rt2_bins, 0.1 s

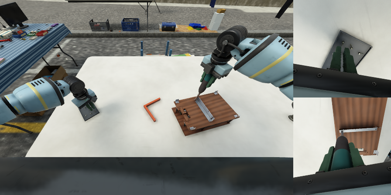R 548 -299 235, 0 -2 -100, -91 -41 1, 32. L 521 348 40, 0 0 -100, -80 59 0, 7. Base. Camera 160 0 603, 62 0 -78, 0 -100 0

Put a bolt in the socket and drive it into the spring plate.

0 128 129 128 128 128 128 253 128 128 128 128 128 128 235 128 128 128
